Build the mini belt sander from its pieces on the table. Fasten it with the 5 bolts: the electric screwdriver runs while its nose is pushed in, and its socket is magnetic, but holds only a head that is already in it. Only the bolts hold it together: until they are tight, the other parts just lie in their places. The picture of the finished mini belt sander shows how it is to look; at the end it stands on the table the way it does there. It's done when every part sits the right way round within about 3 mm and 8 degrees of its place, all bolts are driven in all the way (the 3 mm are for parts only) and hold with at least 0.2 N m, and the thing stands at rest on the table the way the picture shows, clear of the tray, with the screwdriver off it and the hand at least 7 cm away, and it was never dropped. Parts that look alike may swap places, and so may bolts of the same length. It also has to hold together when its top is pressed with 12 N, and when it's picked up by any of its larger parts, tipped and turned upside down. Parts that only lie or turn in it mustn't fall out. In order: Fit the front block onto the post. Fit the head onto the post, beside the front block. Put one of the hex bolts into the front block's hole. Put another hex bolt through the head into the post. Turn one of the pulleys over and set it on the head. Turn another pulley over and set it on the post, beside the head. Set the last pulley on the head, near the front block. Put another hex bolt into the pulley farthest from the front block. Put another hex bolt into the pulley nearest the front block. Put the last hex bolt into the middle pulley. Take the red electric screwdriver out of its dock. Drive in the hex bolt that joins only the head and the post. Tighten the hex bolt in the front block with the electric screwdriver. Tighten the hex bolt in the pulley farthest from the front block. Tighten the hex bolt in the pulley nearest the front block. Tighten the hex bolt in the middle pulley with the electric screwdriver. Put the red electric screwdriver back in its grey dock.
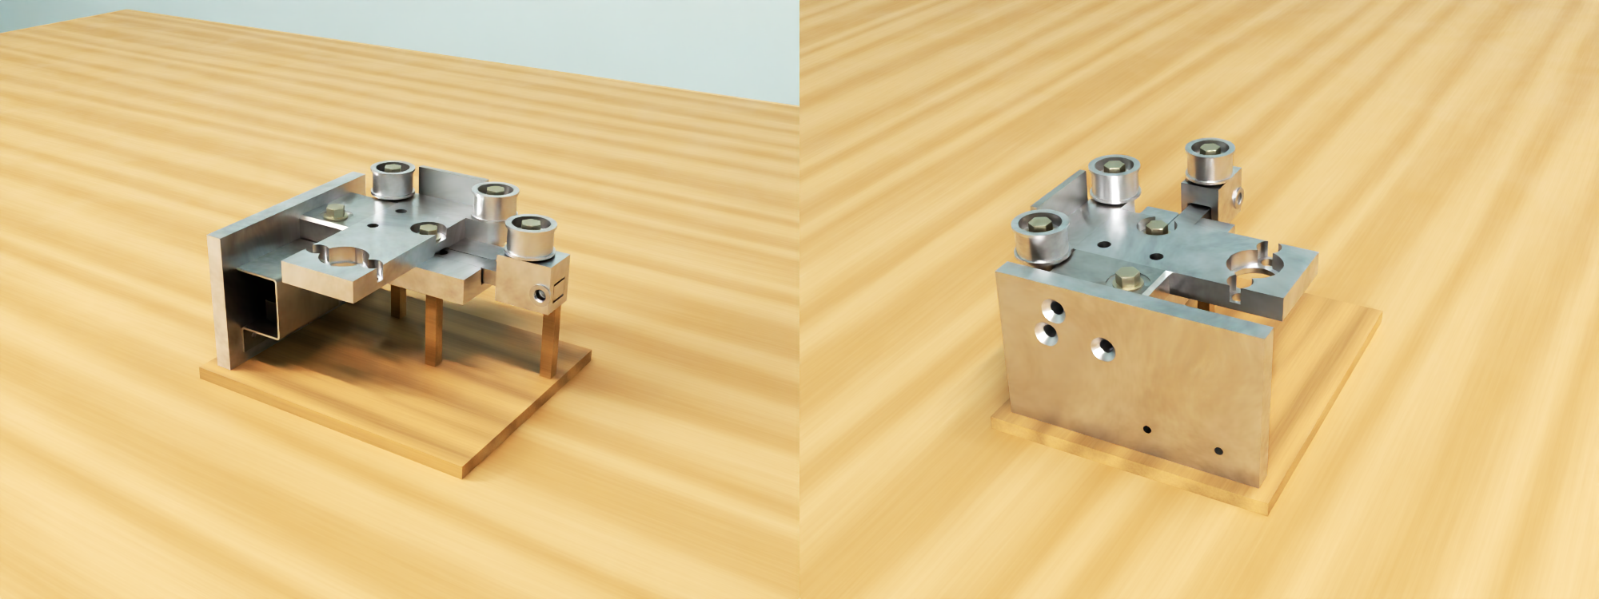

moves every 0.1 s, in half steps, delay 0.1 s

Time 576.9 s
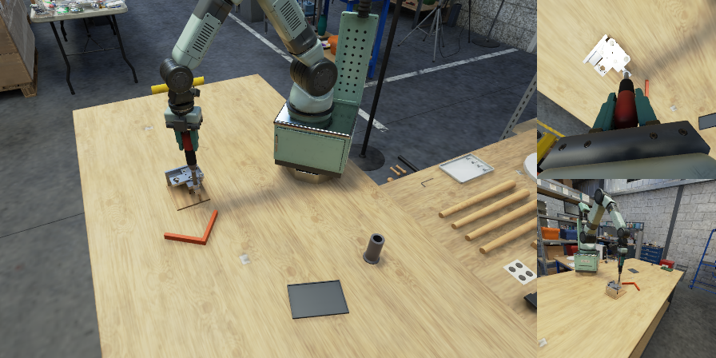C541 R440654459500600500600500493032e491537486

hold
hold
hold
hold
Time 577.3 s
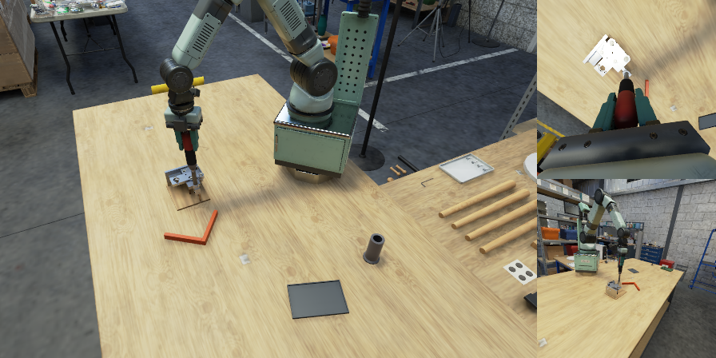C541 R440654459500600500600500493032e491537486

hold
hold
R500506502
R500498502
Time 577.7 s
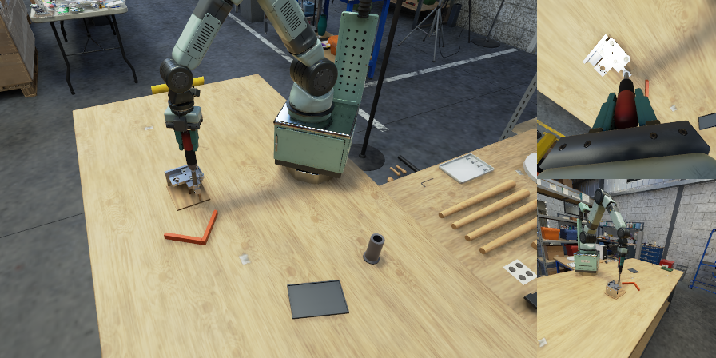C541 R440654459500600500600500493032e491537486

R500494500
hold
hold
hold
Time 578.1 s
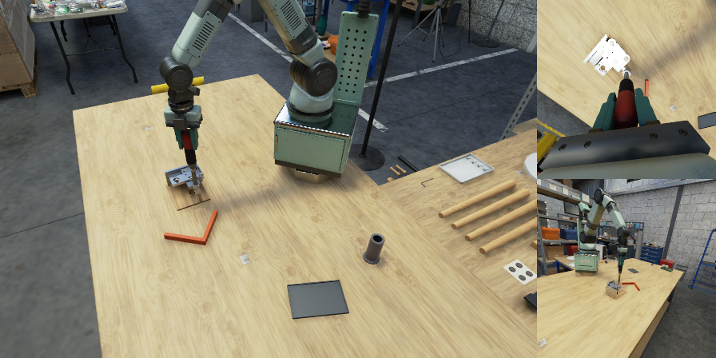C541 R440653459500600500600500493032e491537486

hold
hold
hold
hold
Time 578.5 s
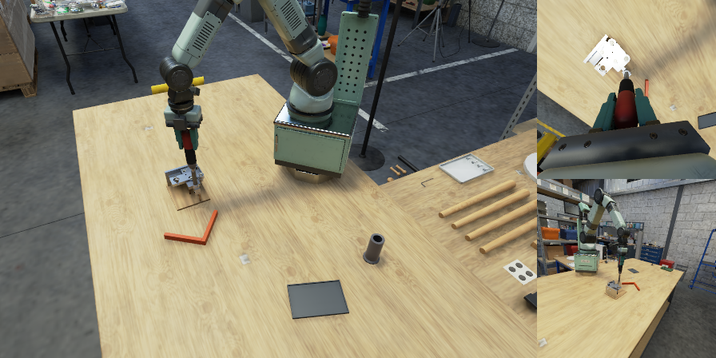C541 R440653459500600500600500493032e491537486

hold
hold
R500506500
R500508500
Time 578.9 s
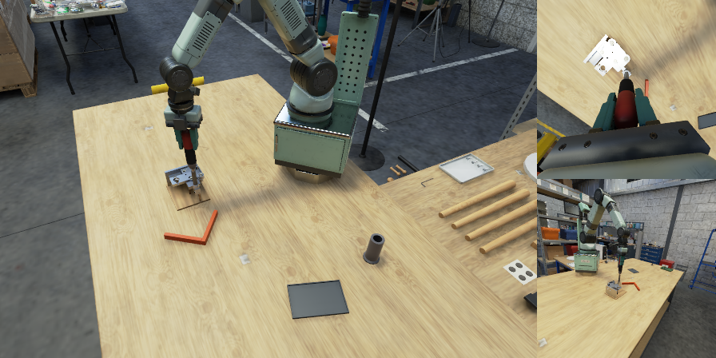C541 R440653459500600500600500493032e491537486

R500508500
hold
R500508500
hold
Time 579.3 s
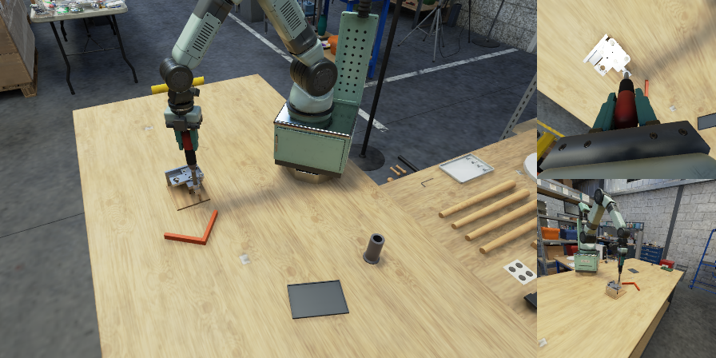C541 R440654459500600500600500493032e491537486

R500508500
hold
R500508500
hold
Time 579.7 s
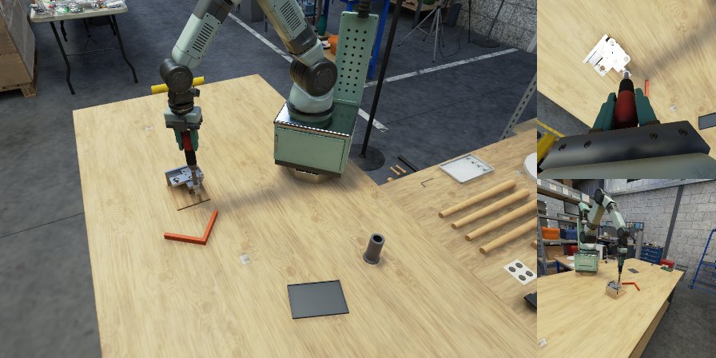C541 R440654459500600500600500493032e491537486

hold
hold
hold
hold
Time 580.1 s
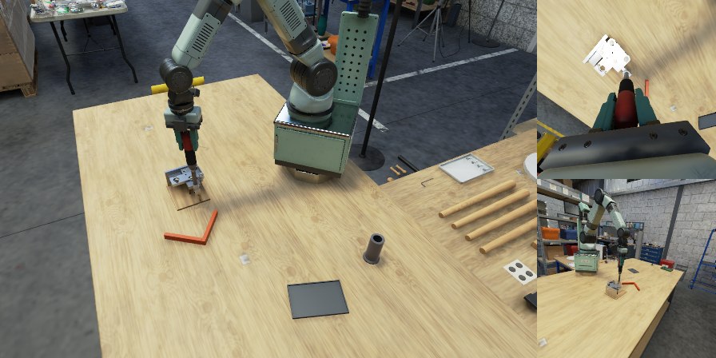C541 R440654459500600500600500493032e491537486

hold
hold
hold
hold
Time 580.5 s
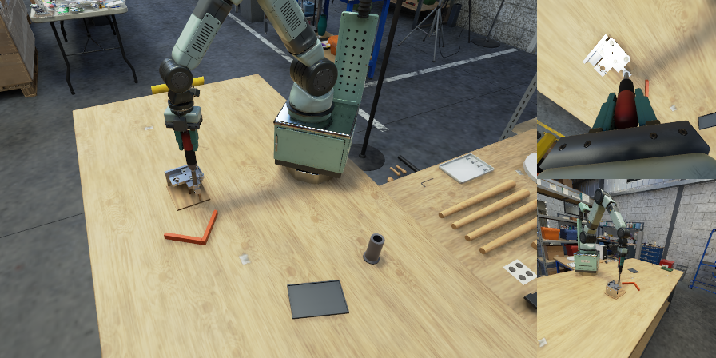C541 R440654459500600500600500493032e491537486

hold
hold
hold
hold
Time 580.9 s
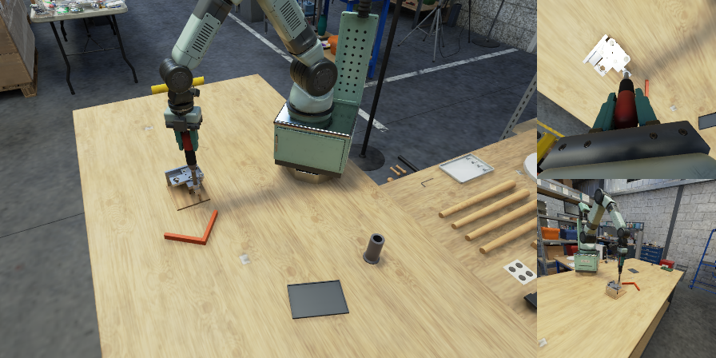C541 R440654459500600500600500493032e491537486

hold
hold
hold
hold
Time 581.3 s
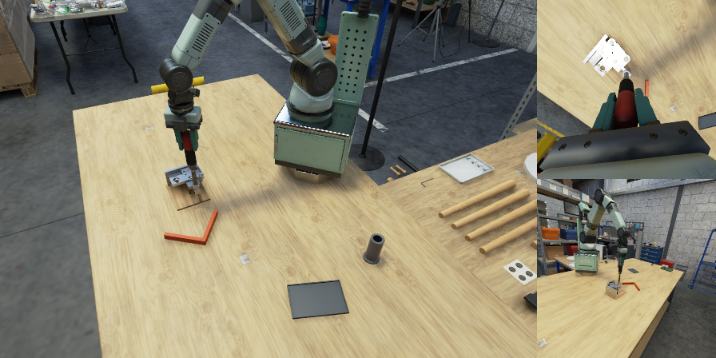C541 R440654459500600500600500493032e491537486

hold
hold
hold
hold
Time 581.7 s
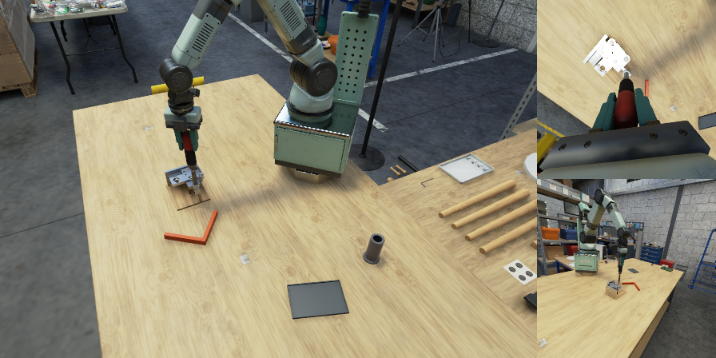C541 R440654459500600500600500493032e491537486

hold
hold
hold
hold
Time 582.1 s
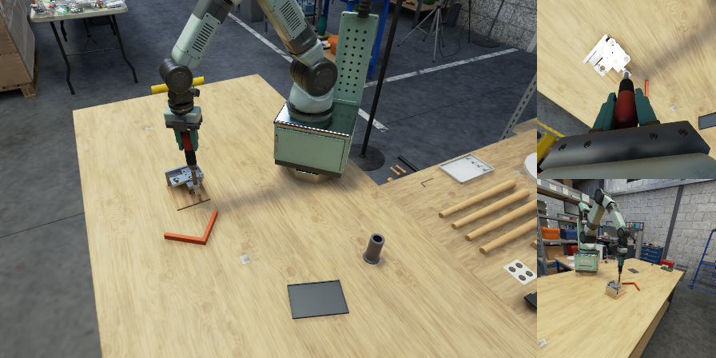C541 R440654459500600500600500493032e491537486

hold
hold
hold
hold
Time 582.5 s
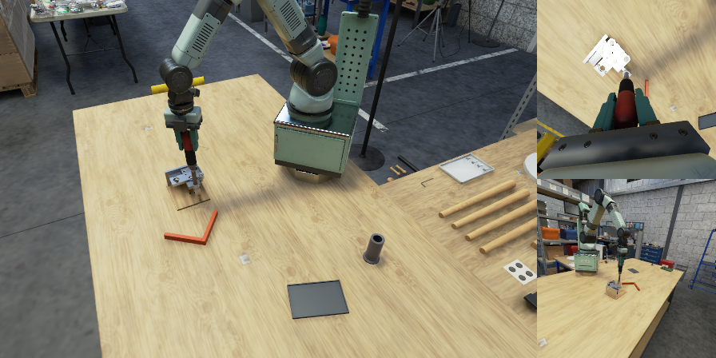C541 R440654459500600500600500493032e491537486

hold
hold
hold
hold
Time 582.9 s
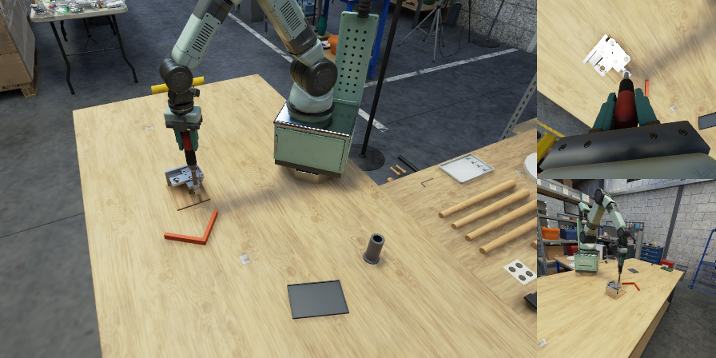C541 R440654459500600500600500493032e491537486

hold
hold
hold
hold
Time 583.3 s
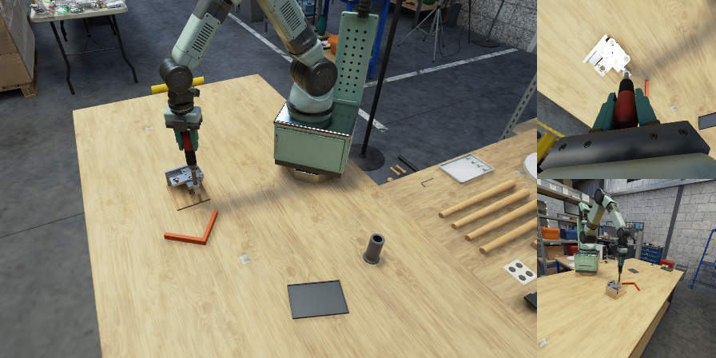C541 R440654459500600500600500493032e491537486

hold
R500508502500496500500
R500492502500494500500
R502452502
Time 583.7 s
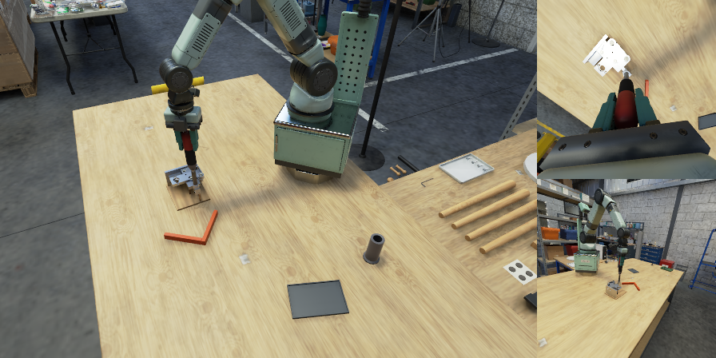C541 R440654460500600499600500495032e491537487

R502432502500498502500
R500448500
R500482500
hold
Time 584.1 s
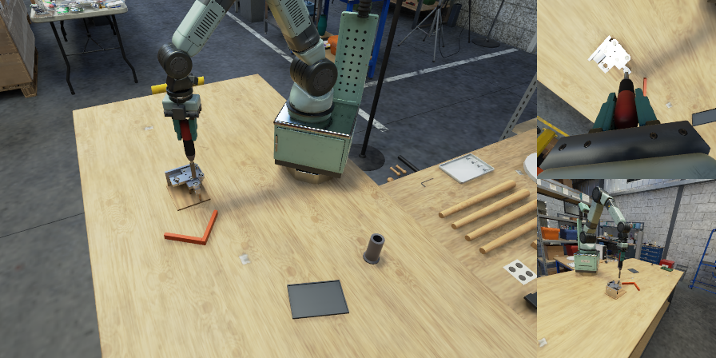C541 R440644460499600500600501496032e496534489

hold
hold
hold
hold
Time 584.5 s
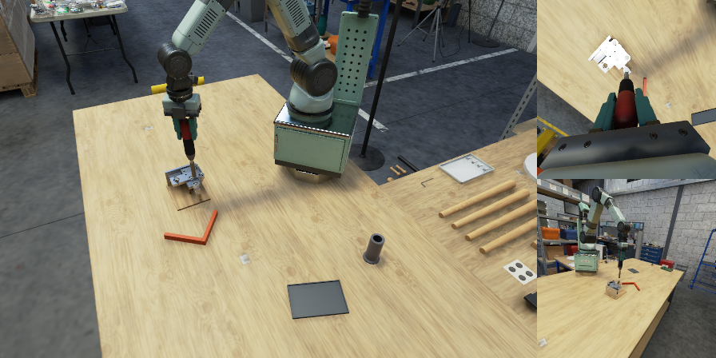C541 R440644460499600500600501496032e496534489

hold
hold
R495490509
R491480520
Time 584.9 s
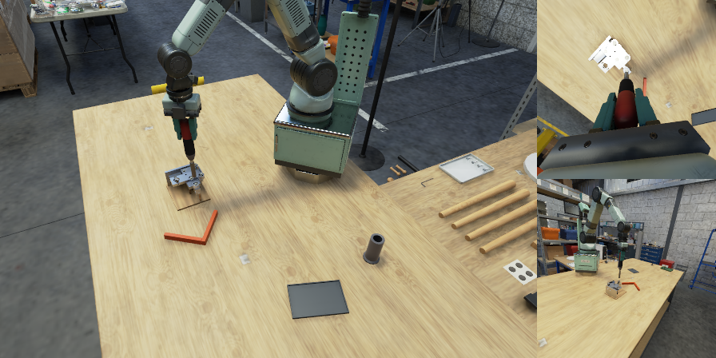C541 R440644460500600500600500496032e496534489

R486480547500502500500
R483488574500504500500
R482500584500504500500
R485510578
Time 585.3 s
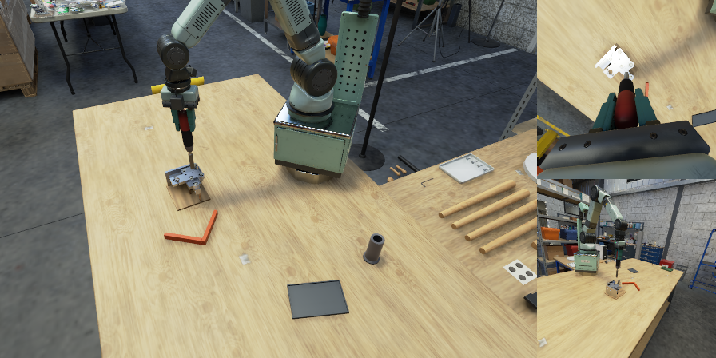C541 R437641471499600499600501495032e497532495

R491518554500502500500
R495520531
R498514514
R499506504
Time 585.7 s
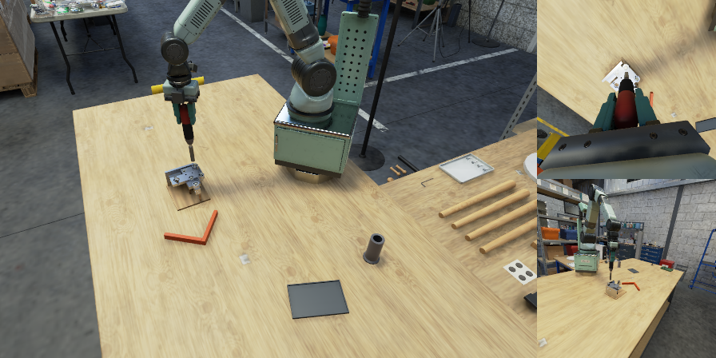C541 R436645481500600499600500493032e495533497

hold
hold
hold
hold
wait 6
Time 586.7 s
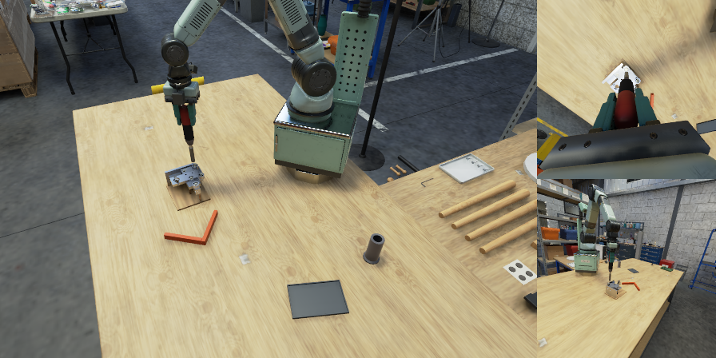C541 R436646482499600499600501493032e495533497

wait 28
R501504506
R502514514502500498500
R502516514
R503514508
R502508502
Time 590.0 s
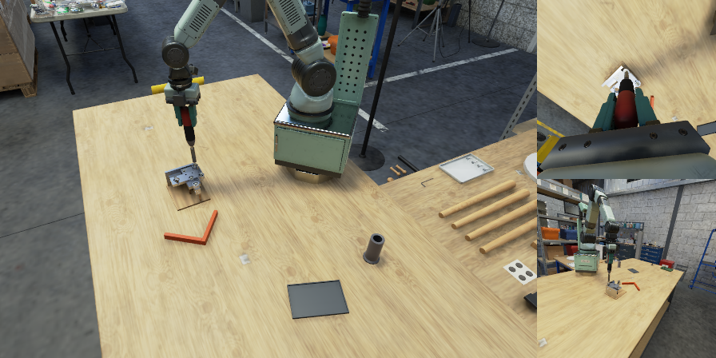C541 R436648484500600500600500493032e493534497

R500506500
R498504500
R500504500
R500504500
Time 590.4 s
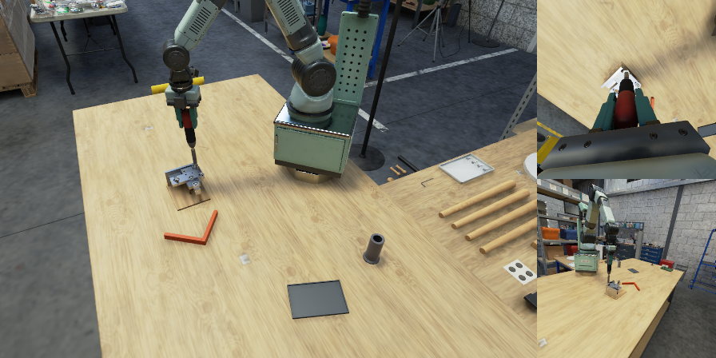C541 R436650484501600500600499493032e492534497

R500504498
R499502496
R499502496
hold
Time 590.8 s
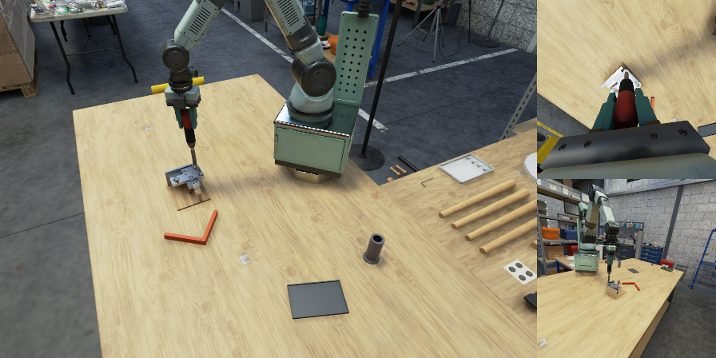C541 R436650483500600500600500493032e492534497

hold
hold
hold
hold
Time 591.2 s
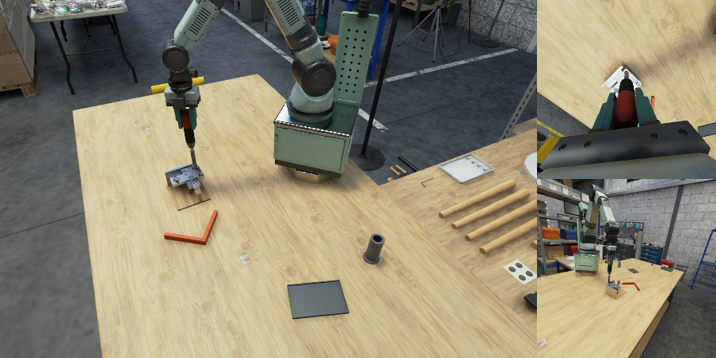C541 R436650483500600500600500493032e492534497

hold
hold
hold
hold
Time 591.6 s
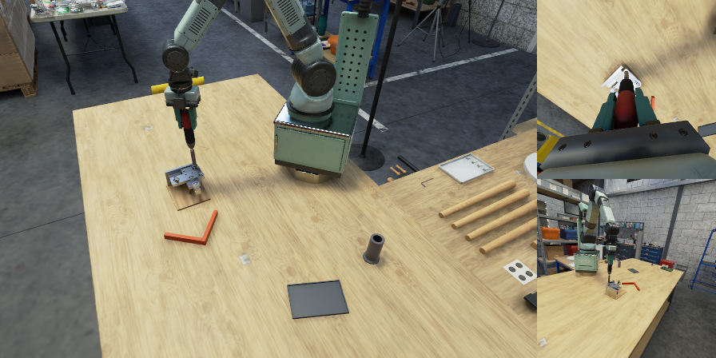C541 R436650483500600500600500493032e492534497

hold
hold
R502506502
R502508502
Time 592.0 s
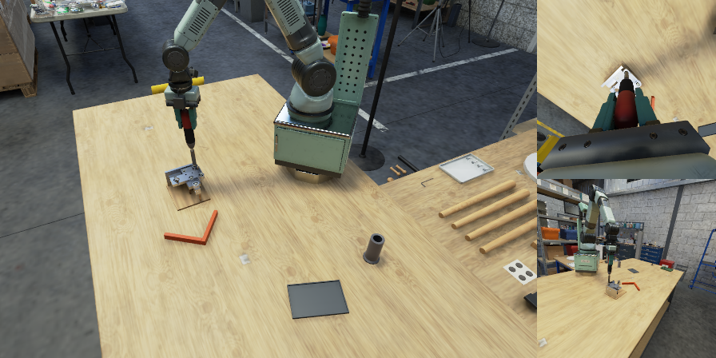C541 R436650483500600500600500493032e492534497

R502508502
R500508500
R500508502
R502508502
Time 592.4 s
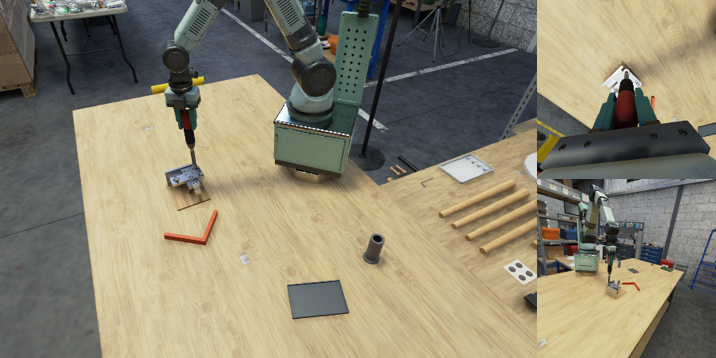C541 R435651483500600499600500493031e492535497

R502508502
R504508501
R504510501
hold
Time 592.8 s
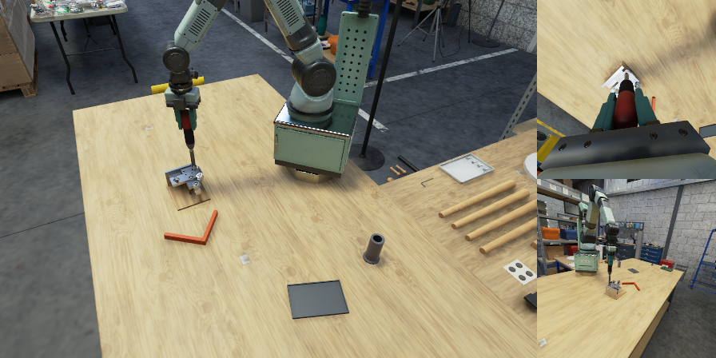C541 R435651483500600500600500493031e492535497

R502510500
hold
hold
hold
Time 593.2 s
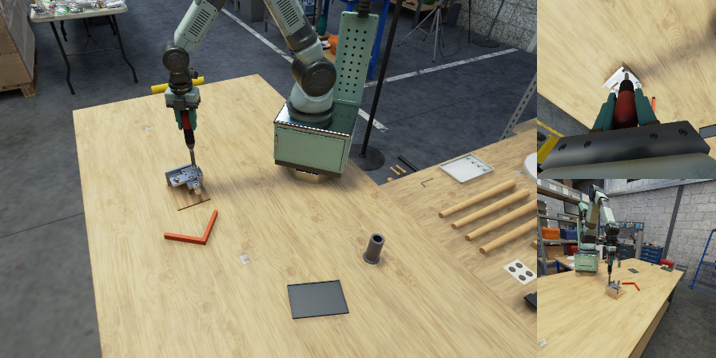C541 R435651483500600500600500494031e491535497

hold
R504512499
hold
hold
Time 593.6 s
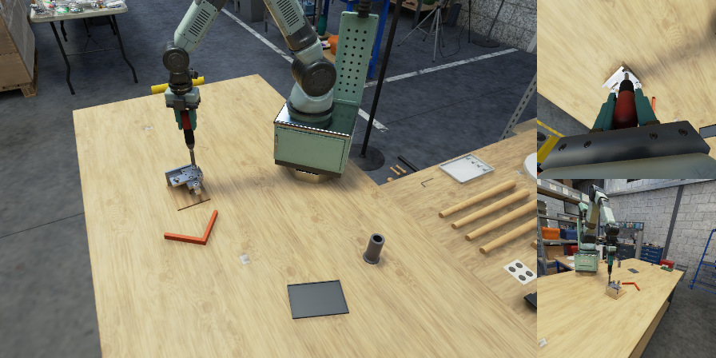C541 R435651483500600500600500494031e491535497

R504510501
hold
hold
hold
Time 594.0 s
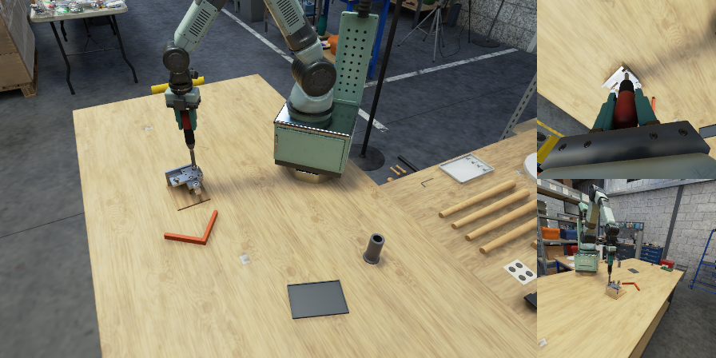C541 R435651483500600500600500494031e491535497

hold
hold
hold
hold
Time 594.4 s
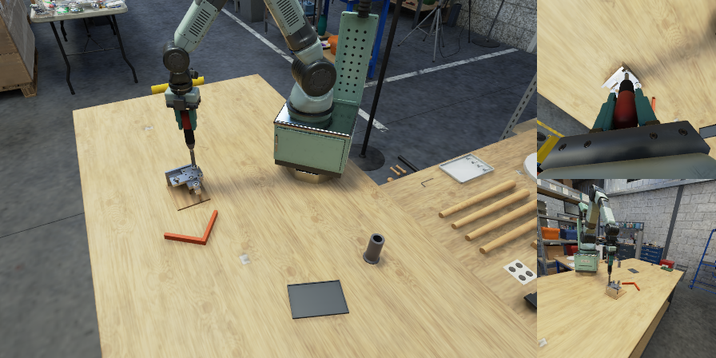C541 R435651483500600500600500494031e492535497

hold
hold
hold
R502506500
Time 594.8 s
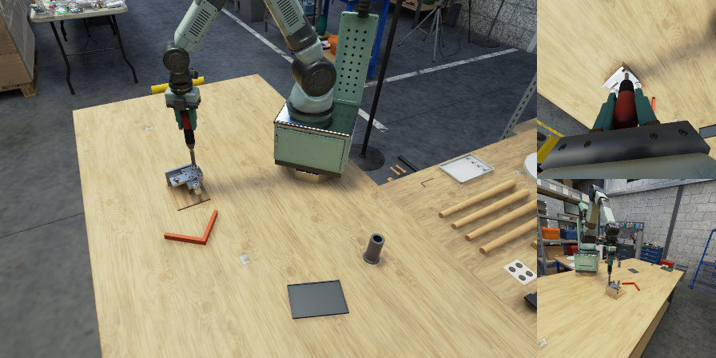C541 R435651483500600500600500494031e492535497

R502498500500496500500
R502494500500494500500
R502496500
R502498500
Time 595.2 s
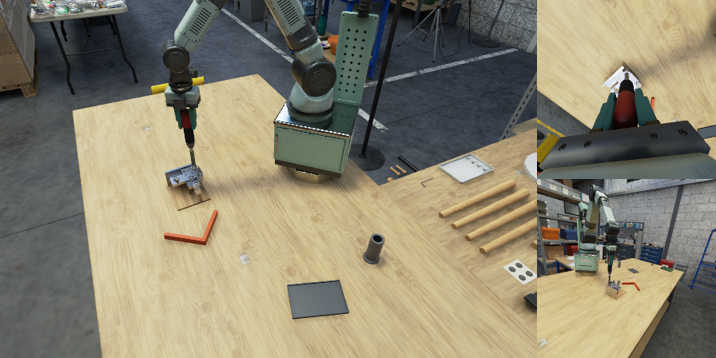C541 R436650483499600500600501496031e492534497

hold
R502500500
R500504500
hold
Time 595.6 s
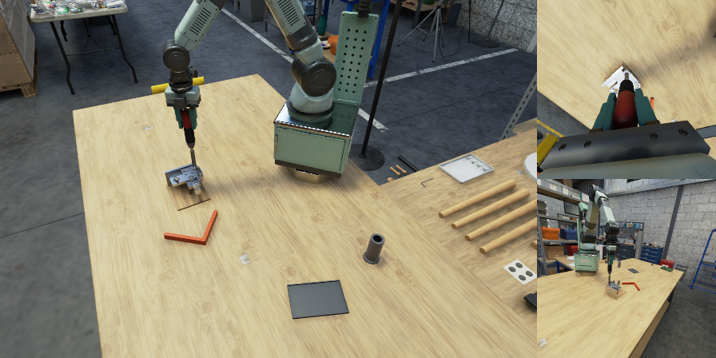C541 R436650483500600500600500496031e492534497

R500504500
hold
hold
hold
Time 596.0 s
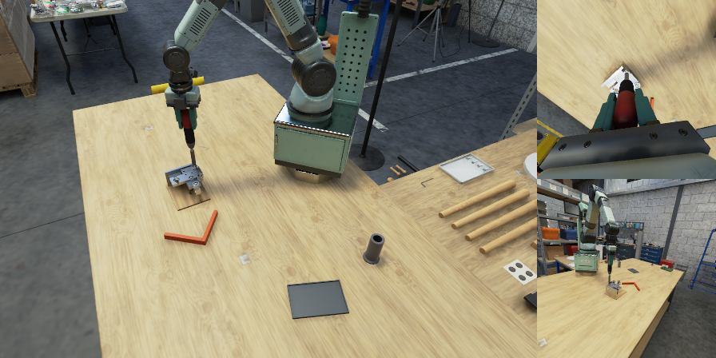C541 R436650483500600500600500496031e492534497

hold
hold
hold
hold
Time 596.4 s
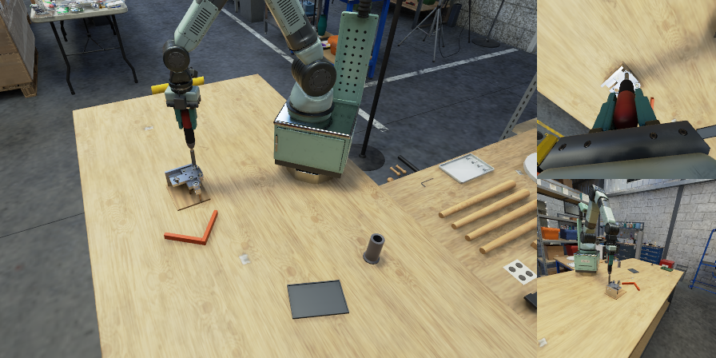C541 R436650483500600500600500496031e492534497

R500504500
R500508500
hold
R500508500
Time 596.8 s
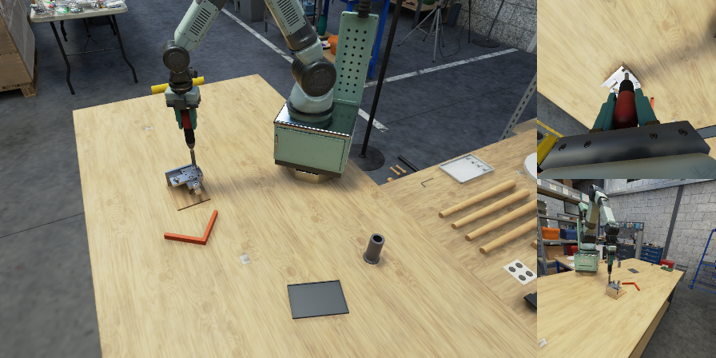C541 R436651483500600500600500496031e492534497

R502508500
hold
R502508500
R502510500
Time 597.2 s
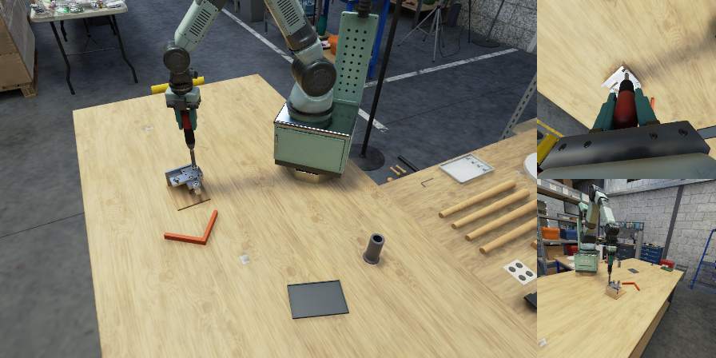C541 R436651483499600500600501496031e492534497

hold
hold
hold
R502510500
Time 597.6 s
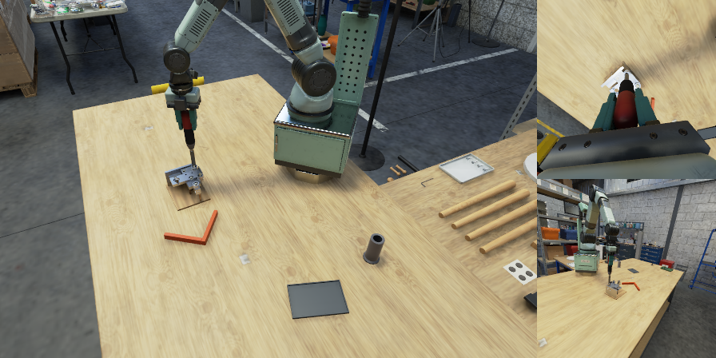C541 R436651483499600500600501496031e492535497

hold
hold
hold
hold
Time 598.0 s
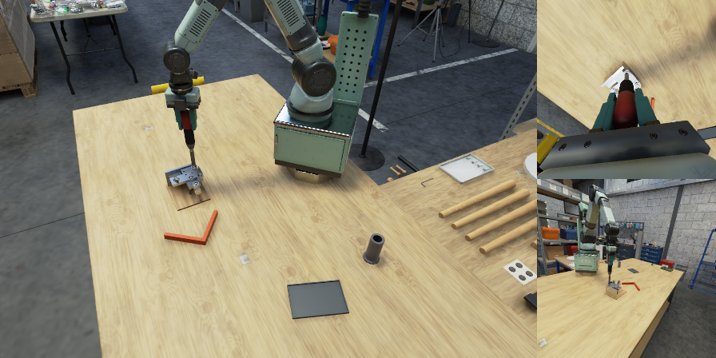C541 R435651483499600500600501496031e492535497

R502512502
hold
R502510500
hold
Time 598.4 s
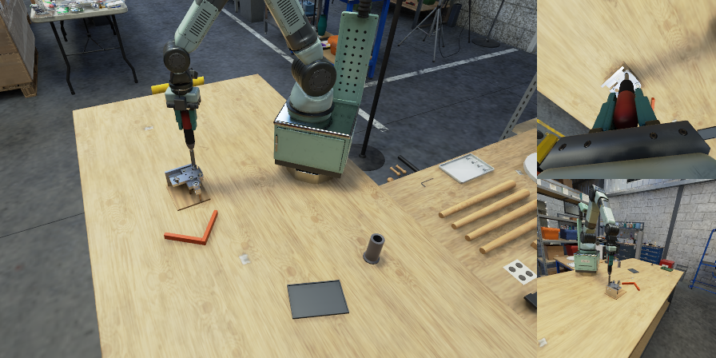C541 R435651483499600500600501496031e492535497

hold
hold
hold
hold
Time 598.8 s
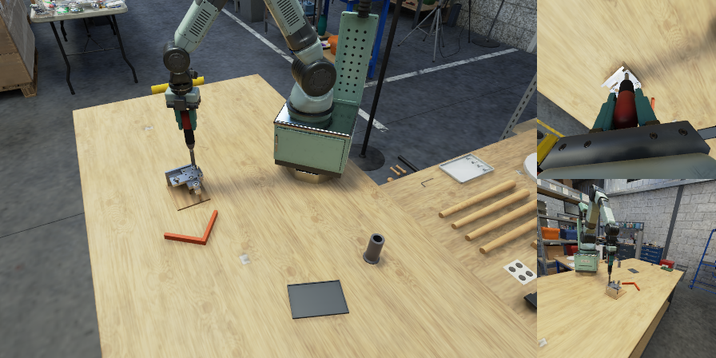C541 R435651483499600500600501496031e492535497

hold
R502512500
hold
hold
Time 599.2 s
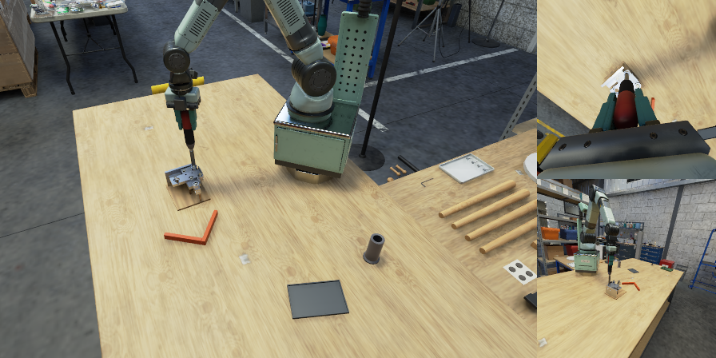C541 R435651483499600500600501496031e492535497

R504510501
hold
hold
hold
